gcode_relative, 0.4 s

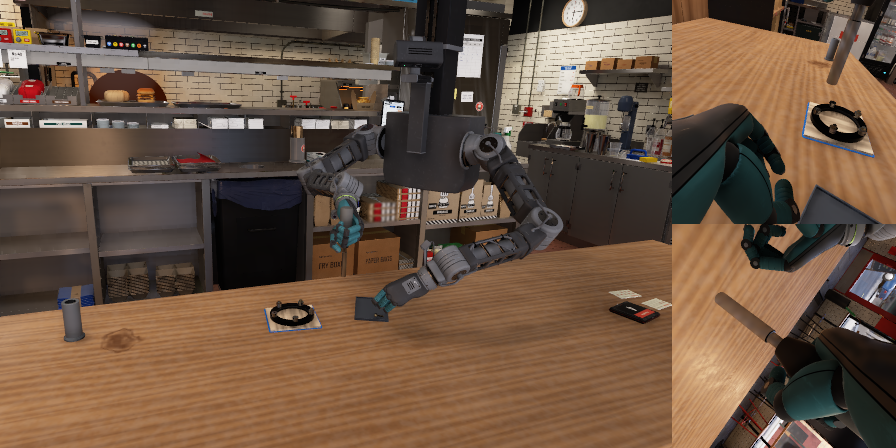R 721 108 251, 96 -3 -26, -8 92 -38, 0, tips 37 65 102, 20 36 71, 5 37 70, -9 33 65. L 595 188 69, -14 -67 -73, -98 18 2, 1, tips 18 -35 105, 18 -59 107, 6 -43 72, -10 -40 64. Base. Camera 1647 820 623, -77 -58 -27, -61 79 3

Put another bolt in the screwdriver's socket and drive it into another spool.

T2 G91 G1 X-23.3 Y-14.0 Z21.6 A6.4 B1.8 C13.1 S4.2
T2 M100 (thumb) 1.0 0.4 0.3
T2 M100 (ring) 0.0 0.0 -1.1
